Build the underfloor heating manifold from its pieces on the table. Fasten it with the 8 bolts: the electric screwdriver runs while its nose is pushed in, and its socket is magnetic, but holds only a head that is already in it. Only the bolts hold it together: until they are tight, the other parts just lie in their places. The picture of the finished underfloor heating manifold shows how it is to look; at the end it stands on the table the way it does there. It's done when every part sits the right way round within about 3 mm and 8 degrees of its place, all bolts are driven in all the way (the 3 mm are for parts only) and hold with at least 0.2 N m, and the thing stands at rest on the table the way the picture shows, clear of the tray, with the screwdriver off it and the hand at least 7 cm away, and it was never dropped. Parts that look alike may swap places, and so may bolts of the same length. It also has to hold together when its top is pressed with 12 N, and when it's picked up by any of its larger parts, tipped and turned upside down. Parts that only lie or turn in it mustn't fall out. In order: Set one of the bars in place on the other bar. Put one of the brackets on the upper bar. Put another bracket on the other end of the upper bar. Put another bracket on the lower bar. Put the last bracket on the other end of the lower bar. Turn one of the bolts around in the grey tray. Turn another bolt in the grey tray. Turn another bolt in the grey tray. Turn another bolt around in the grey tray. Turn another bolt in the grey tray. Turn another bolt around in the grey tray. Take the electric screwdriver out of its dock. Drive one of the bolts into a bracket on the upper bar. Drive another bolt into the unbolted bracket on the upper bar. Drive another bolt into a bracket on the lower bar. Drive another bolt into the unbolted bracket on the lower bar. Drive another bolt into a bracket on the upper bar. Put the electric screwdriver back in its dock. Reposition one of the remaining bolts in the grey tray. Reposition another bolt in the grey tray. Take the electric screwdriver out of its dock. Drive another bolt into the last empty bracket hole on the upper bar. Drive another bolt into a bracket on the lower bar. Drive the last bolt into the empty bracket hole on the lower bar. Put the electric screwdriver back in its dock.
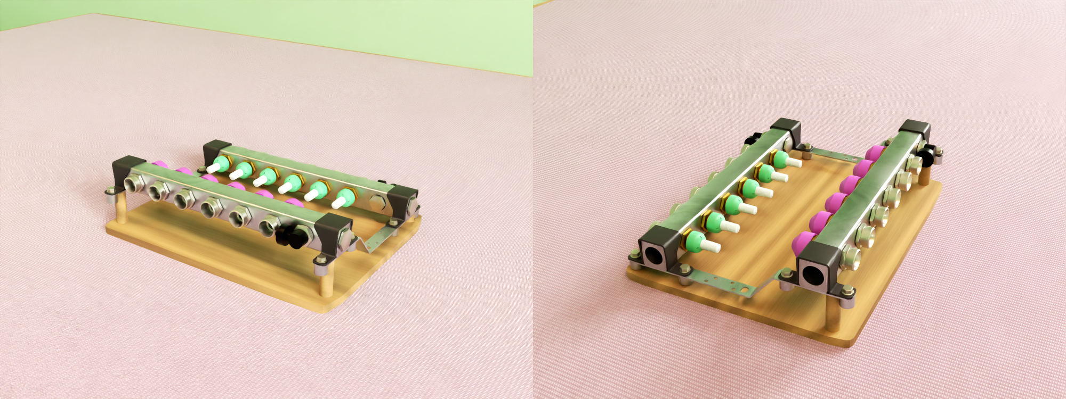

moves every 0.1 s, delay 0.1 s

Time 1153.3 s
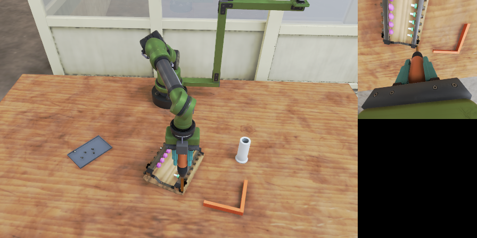C542 R505678396500600500600500494032e482617471

hold
hold
hold
hold
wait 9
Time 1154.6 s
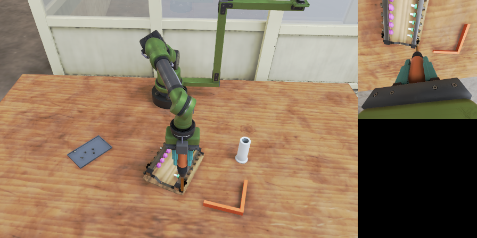C542 R505678396500600500600500494032e481617471

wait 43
R501501500
R501503499
R501504499
R500505499
hold
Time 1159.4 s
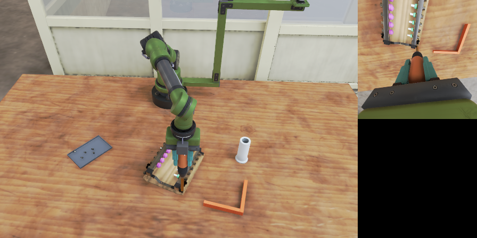C542 R505678396499600500600501494032e482617470

R500504500
R500504500
hold
hold
